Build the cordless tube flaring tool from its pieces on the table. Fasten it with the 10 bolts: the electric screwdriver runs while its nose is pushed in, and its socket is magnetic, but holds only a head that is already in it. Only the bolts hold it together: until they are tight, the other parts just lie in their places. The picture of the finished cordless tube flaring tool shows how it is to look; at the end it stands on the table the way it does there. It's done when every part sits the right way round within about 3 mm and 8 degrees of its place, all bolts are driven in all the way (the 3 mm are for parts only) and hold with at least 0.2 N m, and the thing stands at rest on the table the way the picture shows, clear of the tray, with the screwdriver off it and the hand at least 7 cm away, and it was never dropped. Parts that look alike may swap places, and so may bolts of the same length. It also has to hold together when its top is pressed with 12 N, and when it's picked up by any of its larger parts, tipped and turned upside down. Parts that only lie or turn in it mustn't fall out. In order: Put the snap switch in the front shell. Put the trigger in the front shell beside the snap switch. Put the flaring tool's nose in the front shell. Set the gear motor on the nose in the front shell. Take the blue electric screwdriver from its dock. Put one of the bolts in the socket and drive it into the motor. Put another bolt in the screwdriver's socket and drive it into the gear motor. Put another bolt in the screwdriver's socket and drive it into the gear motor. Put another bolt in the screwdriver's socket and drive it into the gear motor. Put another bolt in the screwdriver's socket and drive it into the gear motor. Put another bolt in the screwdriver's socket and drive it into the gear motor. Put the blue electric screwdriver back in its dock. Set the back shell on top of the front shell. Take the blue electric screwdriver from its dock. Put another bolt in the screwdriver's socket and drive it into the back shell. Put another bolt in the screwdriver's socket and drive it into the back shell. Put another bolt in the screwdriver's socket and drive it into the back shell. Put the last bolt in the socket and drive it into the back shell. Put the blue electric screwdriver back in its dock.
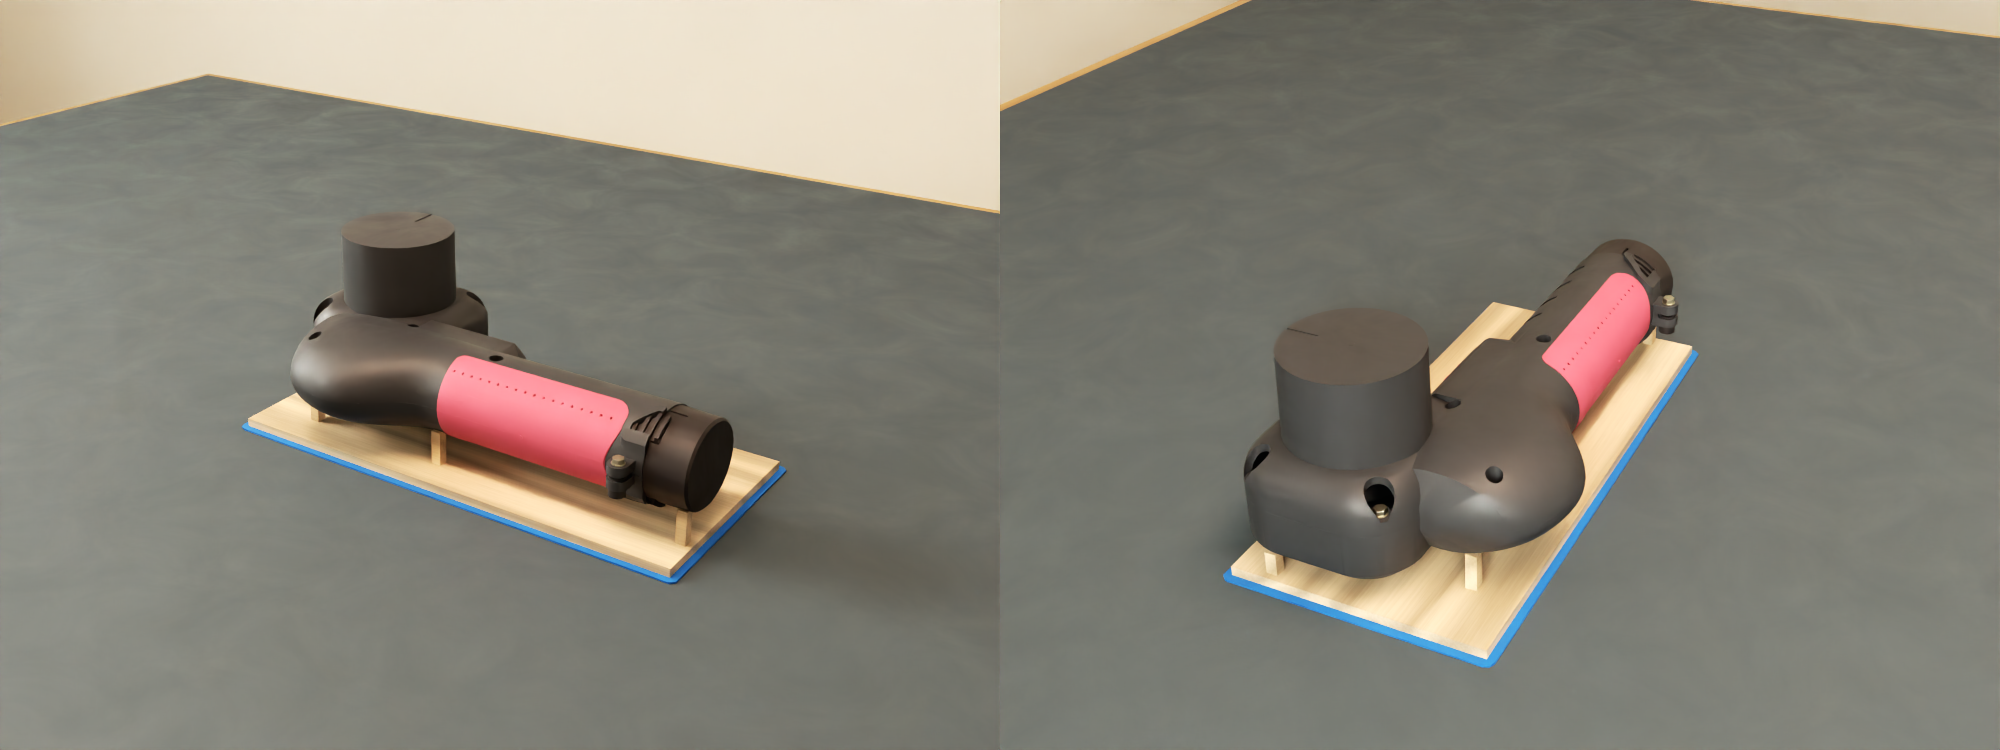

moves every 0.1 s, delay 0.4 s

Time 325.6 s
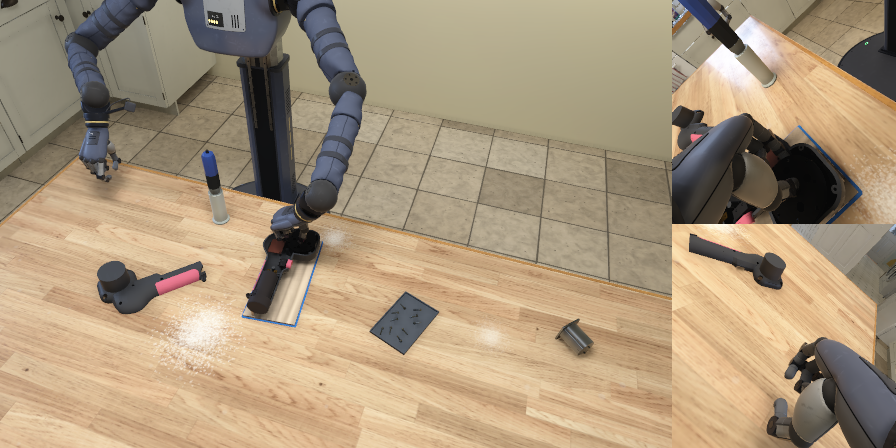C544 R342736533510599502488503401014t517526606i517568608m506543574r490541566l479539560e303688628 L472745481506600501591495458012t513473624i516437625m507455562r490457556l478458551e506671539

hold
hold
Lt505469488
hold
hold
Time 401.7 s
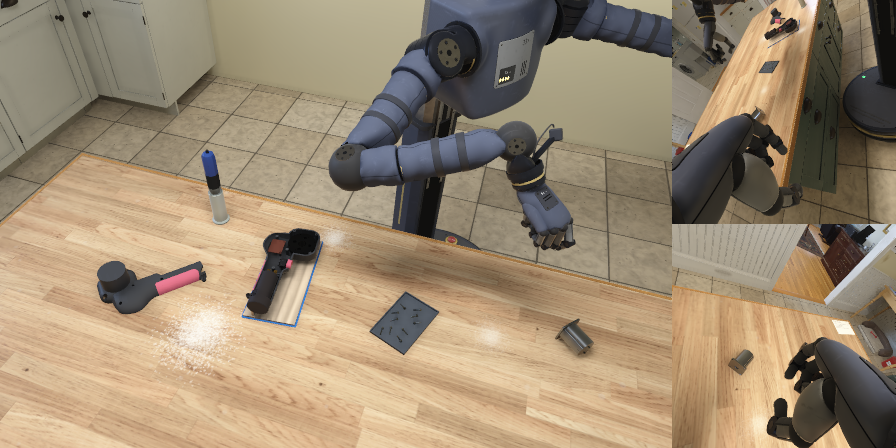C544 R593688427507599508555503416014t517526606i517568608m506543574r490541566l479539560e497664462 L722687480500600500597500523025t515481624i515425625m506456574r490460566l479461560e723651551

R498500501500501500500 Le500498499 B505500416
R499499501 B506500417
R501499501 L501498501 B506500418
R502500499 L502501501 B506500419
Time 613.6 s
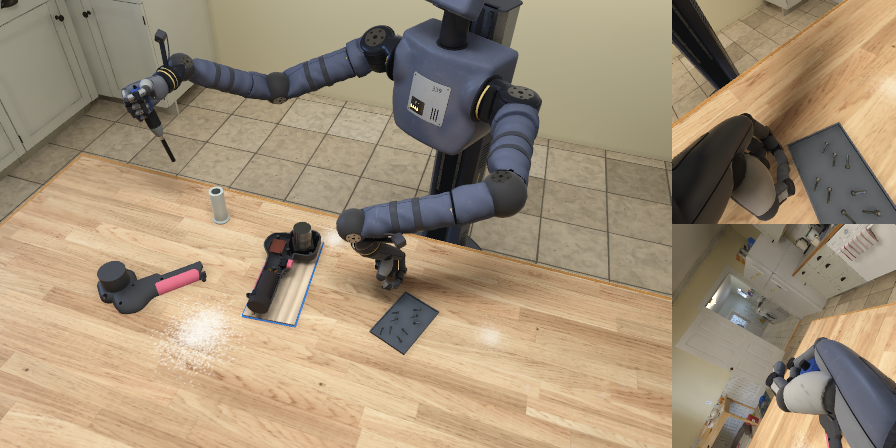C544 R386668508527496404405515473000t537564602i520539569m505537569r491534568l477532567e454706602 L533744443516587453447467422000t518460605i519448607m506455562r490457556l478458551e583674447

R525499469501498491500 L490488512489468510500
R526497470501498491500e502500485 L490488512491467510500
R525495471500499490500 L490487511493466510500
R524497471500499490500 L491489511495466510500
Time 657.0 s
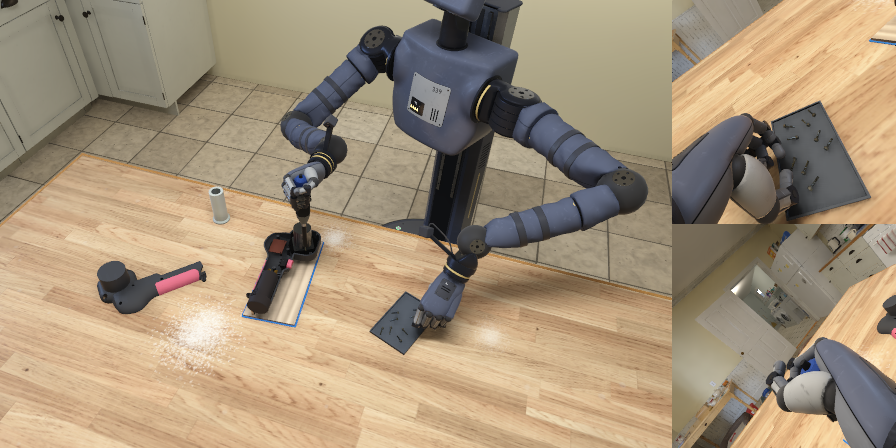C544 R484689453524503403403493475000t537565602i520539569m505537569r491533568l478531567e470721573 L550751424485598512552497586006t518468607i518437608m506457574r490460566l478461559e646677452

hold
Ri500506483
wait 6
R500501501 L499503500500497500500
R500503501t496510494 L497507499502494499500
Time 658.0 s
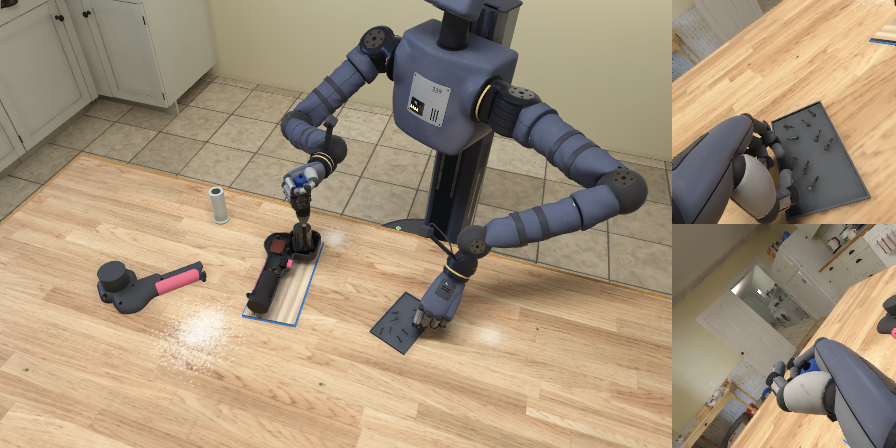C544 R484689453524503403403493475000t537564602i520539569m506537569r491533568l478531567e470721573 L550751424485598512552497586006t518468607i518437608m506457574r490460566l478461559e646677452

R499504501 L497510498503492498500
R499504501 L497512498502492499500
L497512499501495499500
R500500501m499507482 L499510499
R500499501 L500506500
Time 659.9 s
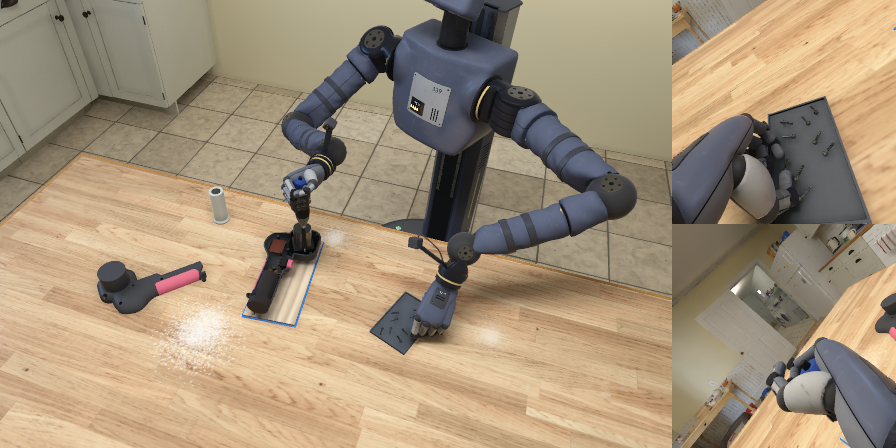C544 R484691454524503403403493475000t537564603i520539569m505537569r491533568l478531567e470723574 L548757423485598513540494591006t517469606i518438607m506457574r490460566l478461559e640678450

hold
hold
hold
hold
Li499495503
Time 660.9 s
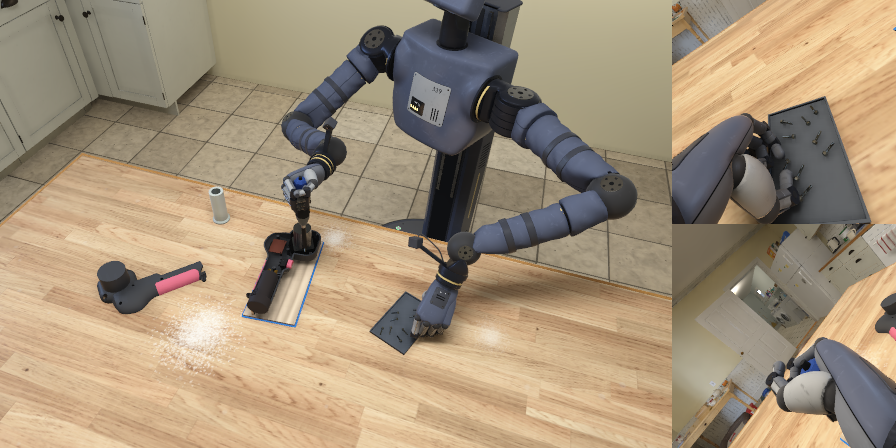C544 R484691454524503403403493475000t537564603i520539569m505537569r491533568l478531567e470723574 L548757423484598513540494591006t518469606i518438607m506457574r490460566l478461559e640678450

Li499495504
hold
hold
hold
hold
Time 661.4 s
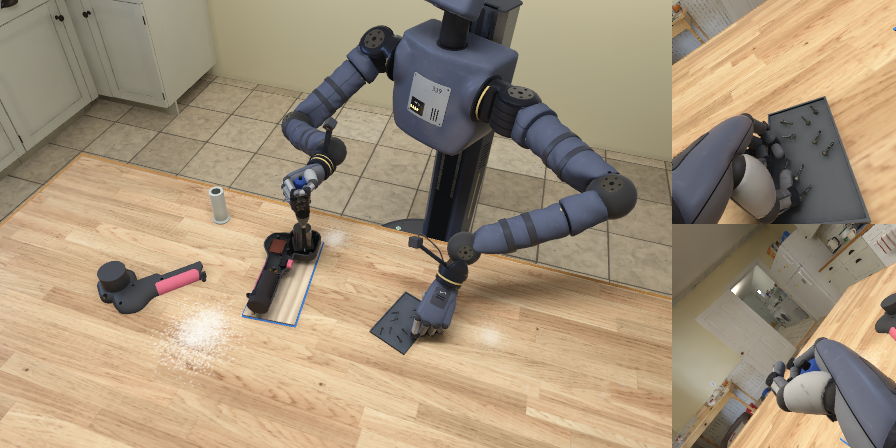C544 R484691454524503403403493475000t537564603i520539569m505537569r491533568l478531567e470723574 L548757423484598513540494591006t518469606i518438607m506457574r490460566l478461559e640678450

Li498495503
Li498494503
Rm500507483
hold
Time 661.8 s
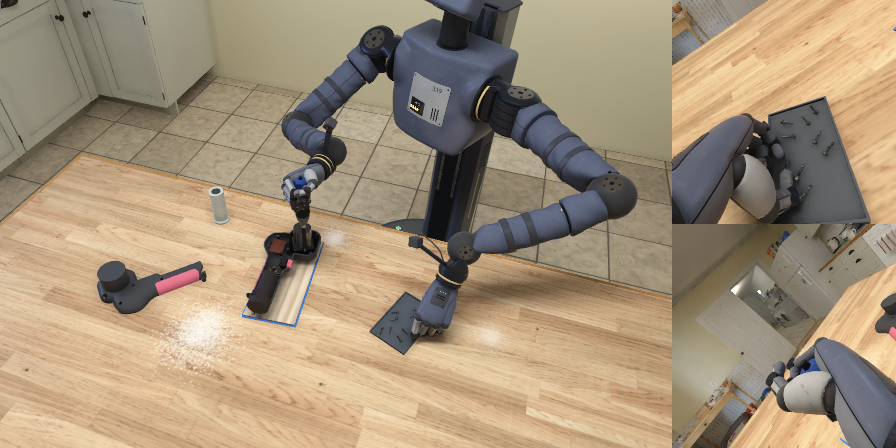C544 R484691454524503403403493475000t537564603i520539569m505537569r491533568l478531567e470723574 L548757423484598513540494591006t518469606i518438608m506457574r490460566l478461559e640678450

hold
hold
Rt496510493
hold
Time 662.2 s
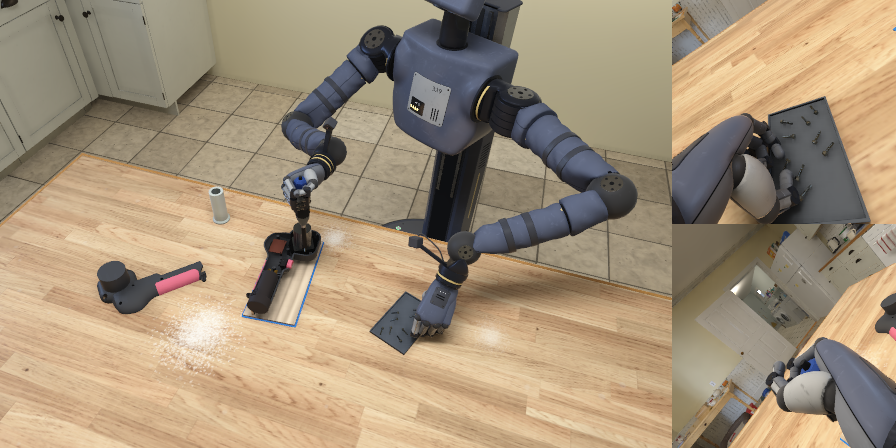C544 R484690454524503403403493475000t537564603i520539569m505537569r491533568l478531567e470723574 L548757423484598513540494591007t518469606i518438608m506457574r490460566l478461559e640678450

hold
R499502499
R498503499
R499503499
R500502499t497509495
R501502499
hold
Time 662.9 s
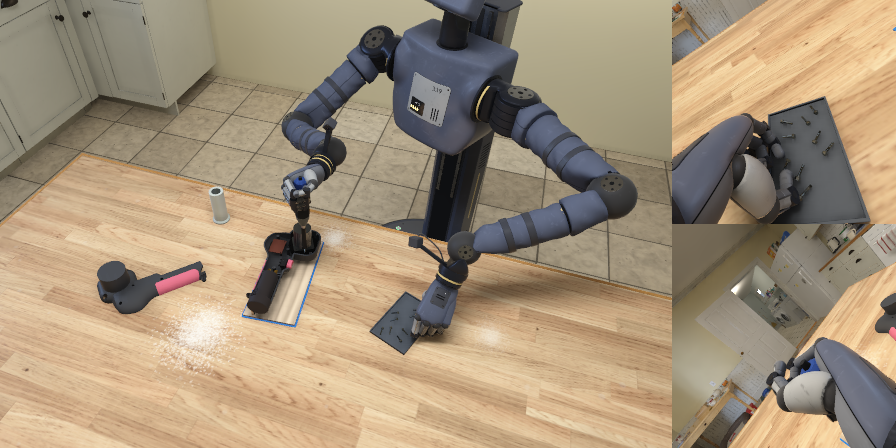C544 R484691454524503403403493476000t536565602i520539569m506537569r491533568l478531567e470723574 L548757423484598513541494591007t518469606i518438608m506457574r490460566l478461559e640678450

hold
R500500500
R498500500i501506484
Re497497502
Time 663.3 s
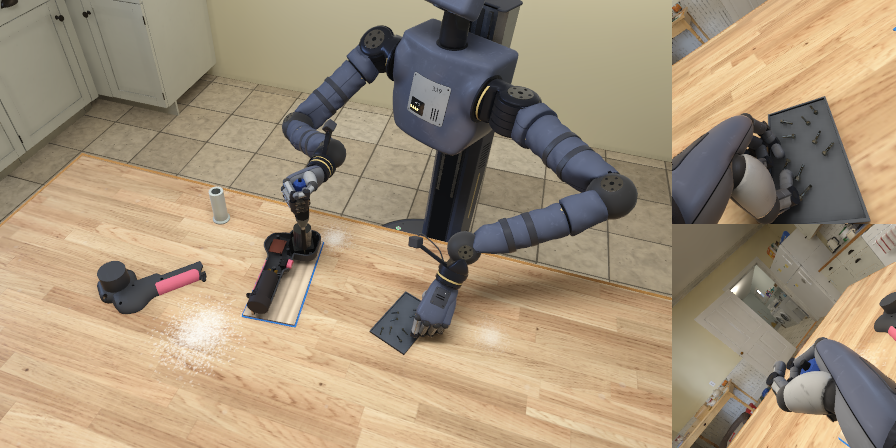C544 R484692454524503403403493476000t536564602i520539569m506537569r491533568l478531567e470724575 L548757423484598513540494591007t518469606i518438608m506457574r490460566l478461559e640678450

R498500498
hold
R500501498t498510494
R502501498m499507482
R502501500
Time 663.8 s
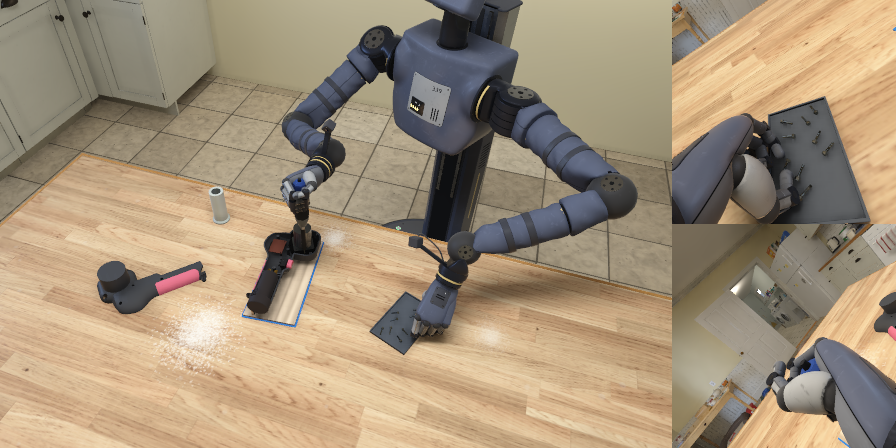C544 R483692454524503403403493475000t536564602i520539569m506537569r491533568l478531567e470723575 L548757423484598513541494591007t518469606i518437608m506457574r490460566l478461559e640678450

R501500502i500506484
R499500502
R498500501
R497500499
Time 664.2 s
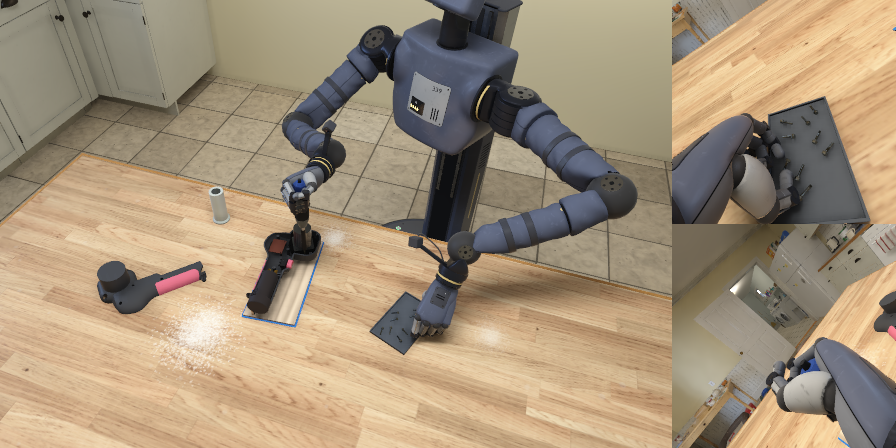C544 R484692454524504403403493476000t537564602i521539569m505537569r491533568l478531567e470723575 L548757423484598513541494591007t518469606i518438608m506457574r490460566l478461559e640678450

R498500498
R500501498 Li499494503
Ri500506484
hold
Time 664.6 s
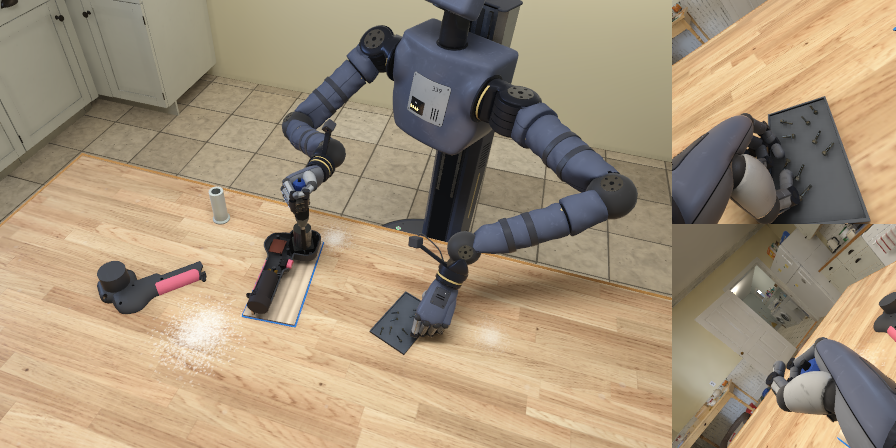C544 R483692454524503403403493475000t537564602i520539569m505537569r491533568l478531567e470724576 L548757423484598513541494591007t518469606i518437608m506457574r490460566l478461559e640678450

R500500499
hold
hold
Rt497510494
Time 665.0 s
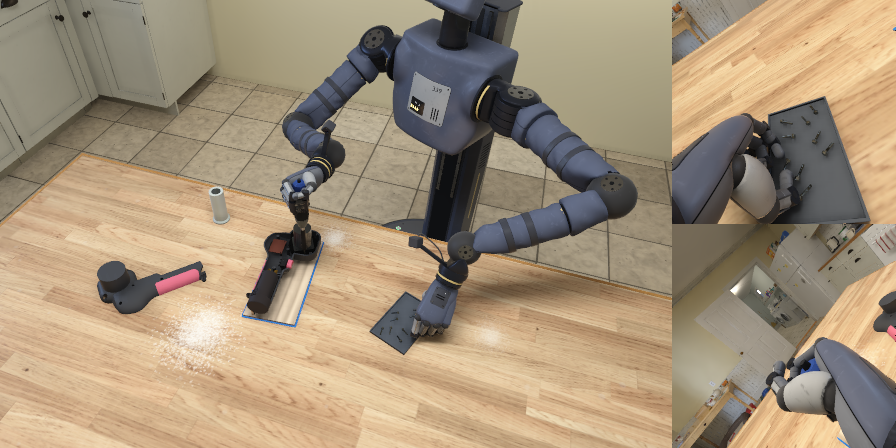C544 R483693454524503403403493476000t537564602i520539569m505537569r491533568l478531567e470724575 L548757423484598513541494591007t518469606i518437608m506457574r490460566l478461559e640678450

hold
hold
Li498494503
hold
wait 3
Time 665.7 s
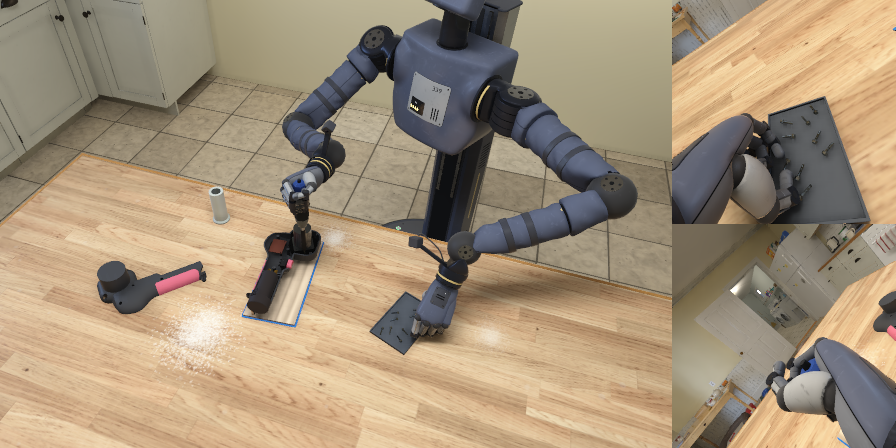C544 R483693454524503403403493476000t536564603i520539569m506537569r491533568l478531567e471724575 L548757423484598513541494591007t518469606i518437608m506457574r490460566l478461559e640678450

hold
hold
Rm500507483
Rt496510494
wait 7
Rt497510494
hold
hold
hold
hold
hold
Rt498510494
R500501499 Lt500495500i500503501
R500505499e499500502 Li501504501
R500507499 L501504501i501505500
R500507500 Li501505500
R500507500 Li500504501
R499509499 Lt500499500i500504501
R499508499t497510493 Lt500498500i500504501
R499507499 Lt499497500i500504500
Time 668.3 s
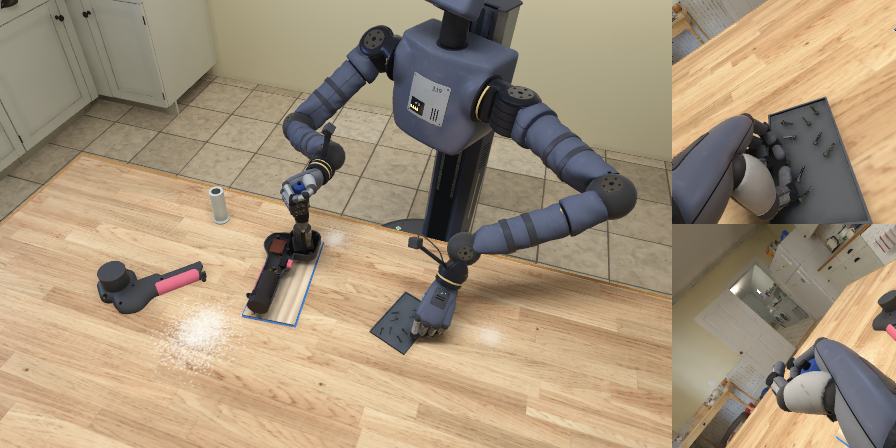C544 R483694454524503403403493476000t537564603i520539569m506537569r491533568l478531567e471724576 L548757423485598513540494591000t518464606i519441607m506457574r490460566l478461559e640678449

R499507499
Lt500499500
R499507499500500500500 L501502500t500498498i500503498m500500499r500500499
Rm499507482 L501498500m500500498r500500498l500500498
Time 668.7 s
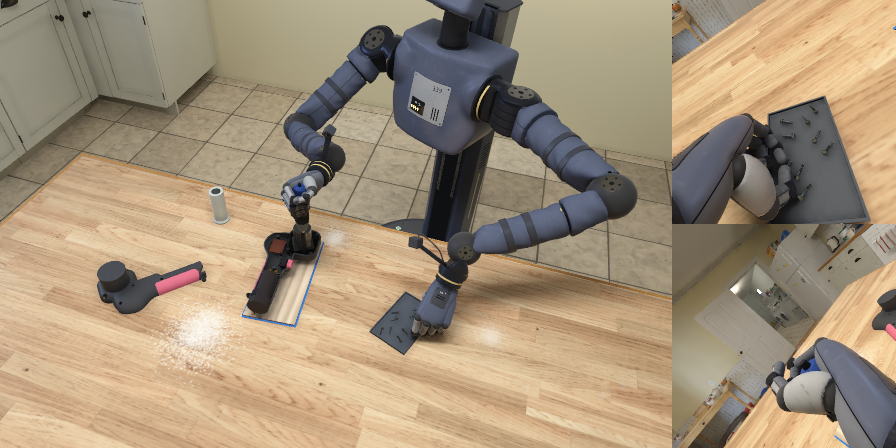C544 R483696454524504403403493475000t537564602i520539569m506537569r491533568l478531567e471725576 L548757424485598514540494591000t518462606i519447607m506457574r490460566l478461559e640678449

L500493500t501497498i501504498m500500497r500500497
L499488500t501496498l501499498
Rt497509495 L499487500i501504498m500500497r500499498l501499498
R498506501 L499489499t501495498i501505498r500499498
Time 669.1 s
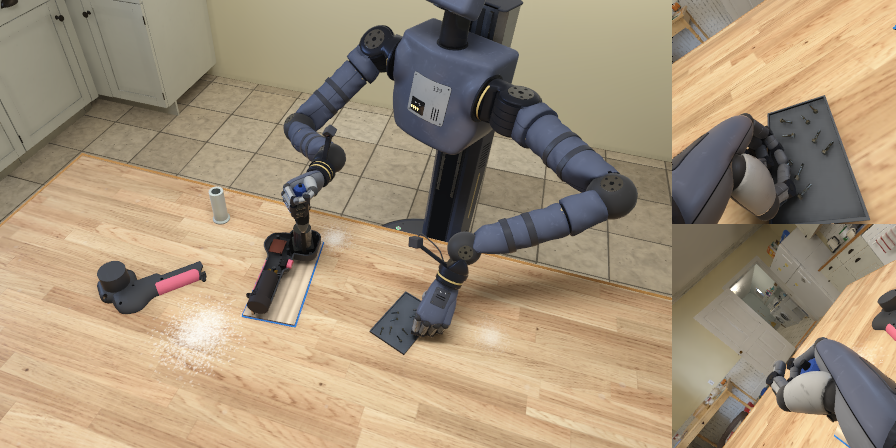C544 R484696454525504403403492475000t537565602i520539569m506537569r491533568l478531567e471725576 L548757424485598514540493591000t518461606i519448607m506457573r490460565l478461559e640678450

L499493499t501494497i501505497m500500498r500499498l500500498
Lt501493497i501506496m500500498r500500498l500500498
R498506500 L500499500t501492496i501507495
Li501508495m500499498r500500498l500499499
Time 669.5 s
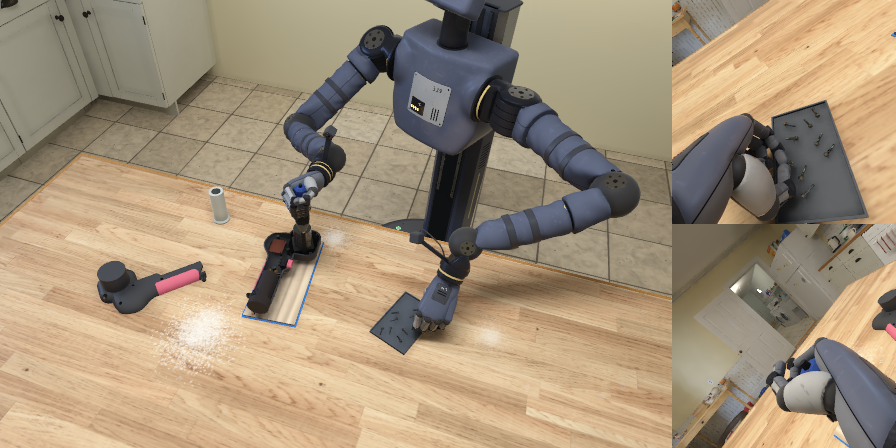C544 R484696454525504403403492475000t537565602i520539569m505537569r491533568l478531567e471725576 L548753424485598514541493591000t518462606i520449607m507457571r490459563l479460557e642677450

Lt501491496l500499499
Lt501490495i502509494m500499498
Lr500499499l500500499
Lt501489494i502510493
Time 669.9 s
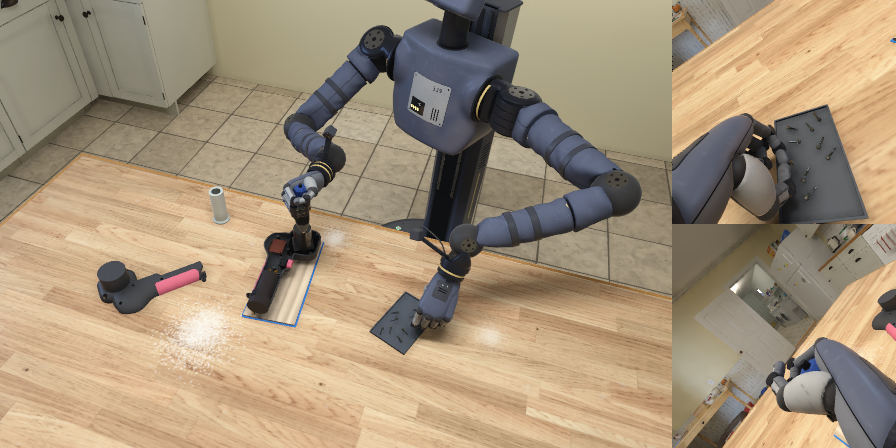C544 R484696454525504403403492475000t537564602i520539569m505537569r491533568l478531567e471725576 L548751424485598514541493591000t518461606i520449608m507457568r490459561l479460555e642677450

Li502511493m500500499r500499498l500500499
Lt501488493i502511492
Li502512492m500500499l500499499
Lt501487492i502512491m500500498
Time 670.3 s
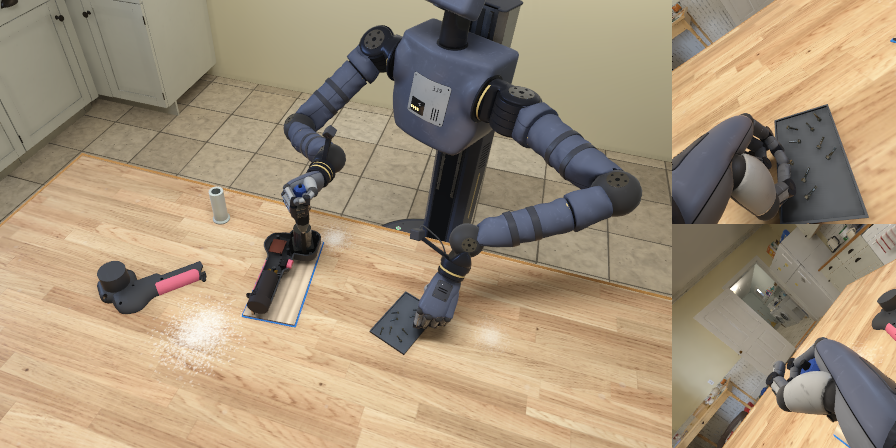C544 R484696454524504403403492475000t537564602i520539569m505537569r491533568l478531567e471725576 L548751424485598514541493591000t518461606i519449608m507455566r490458559l479459553e642677450

Li502513491r499499499l500499499
hold
hold
R498505500i501506484 Lr500500499
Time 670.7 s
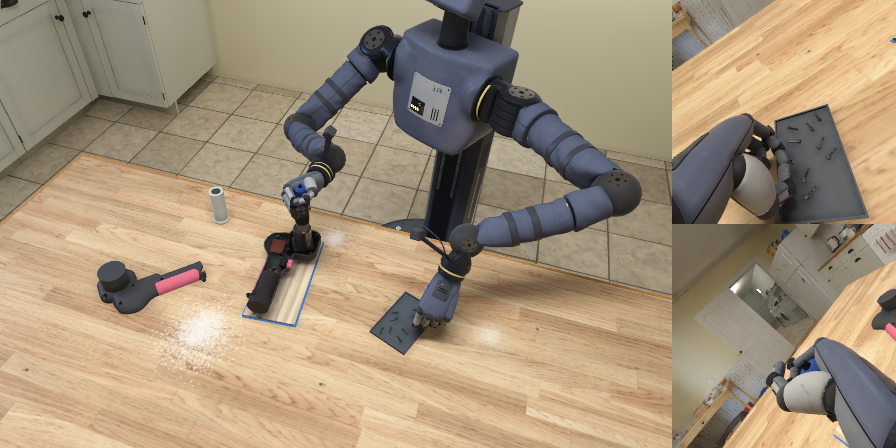C544 R484696454524504403403492475000t537564602i520539569m505537569r491533568l478531567e471725576 L548751424485598514541493591000t518461606i520449608m507455565r490458557l478459552e642677450

Li503513490
R498506501e500502503 Ll500500499
hold
hold
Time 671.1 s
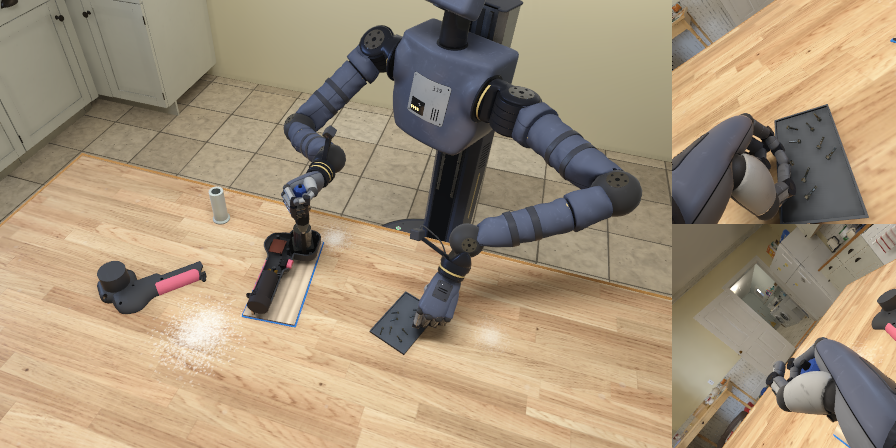C544 R484696454524504403403492475000t537564602i520539569m505537569r491533568l478531567e471725576 L548751424485598514541493591000t518461606i519449608m507455563r490457557l478458552e642677450

R499506501
hold
hold
R498506500
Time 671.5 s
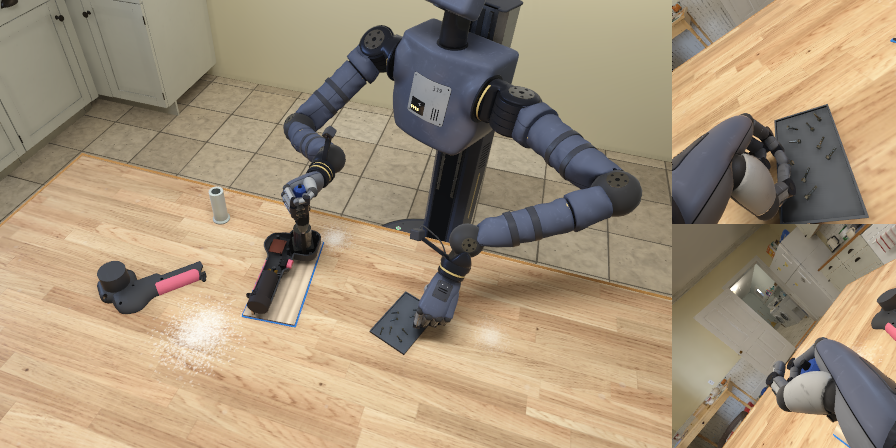C544 R483696454525504403403492475000t537564602i521539569m505537569r491533568l478531567e471725576 L548751424485598514541493591000t518461606i519449608m507455563r490457556l478458551e642677450

Ri500506484m500507483
R499506500
hold
hold
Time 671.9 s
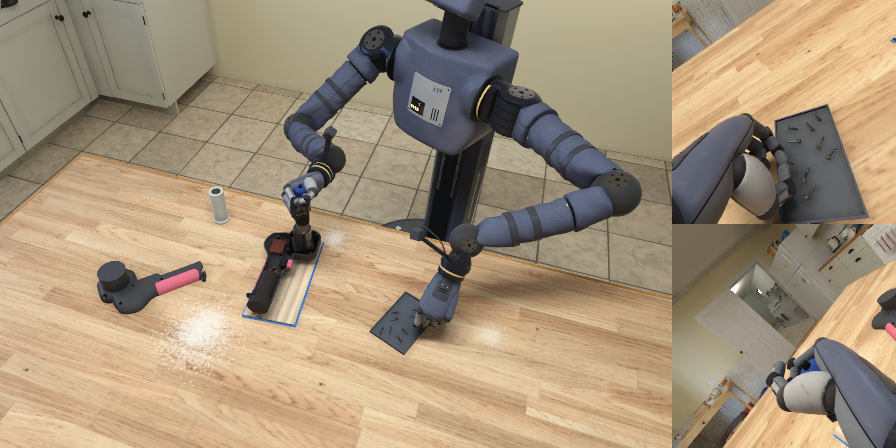C544 R484697454525504403403492475000t537564602i521539569m505537569r491533568l478531567e471726576 L548751424485598514541493591000t518461606i519449608m507455563r490457556l478458551e642677450

hold
R498506501
hold
hold
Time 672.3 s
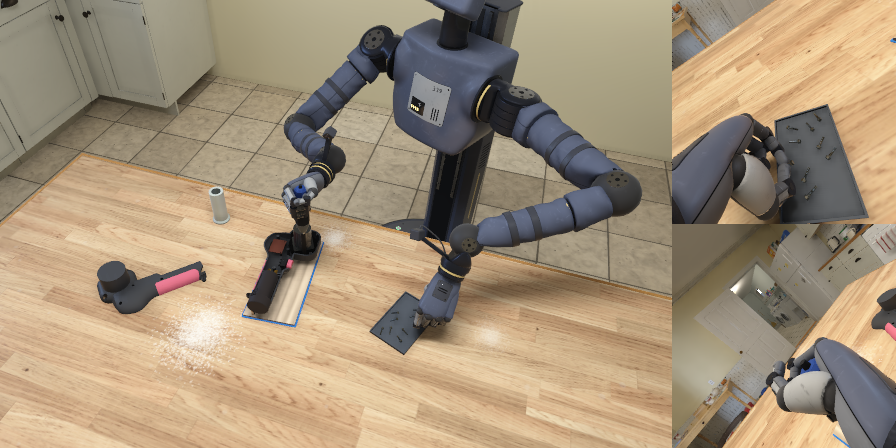C544 R484697454525504403403492475000t537564602i520539569m506537569r491533568l478531567e471726576 L548751424485598514541493591000t518461606i519449608m507455563r490457556l478458551e642677450

R498506500
Rm499507483
Ri500507484
R498506500t496510494
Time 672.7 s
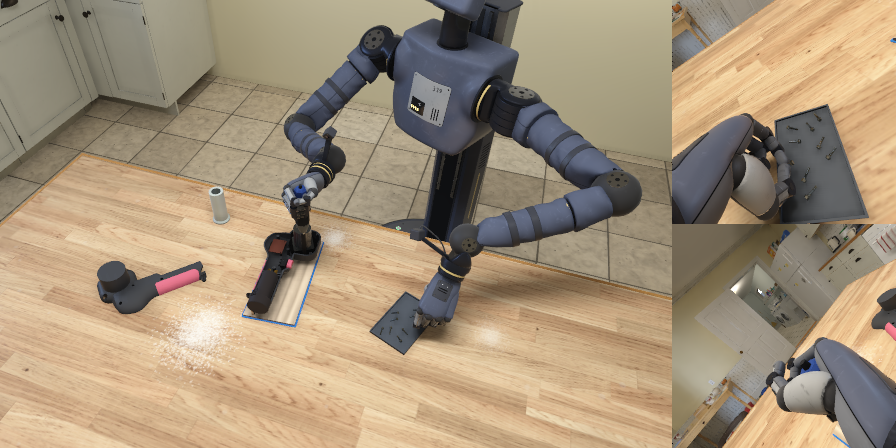C544 R484697454525504403403492475000t537564602i520539569m506537569r491533568l478531567e471726577 L548751424485598514541493591000t518461606i519449608m507455563r490457556l478458551e642677450

hold
hold
R498506500
hold
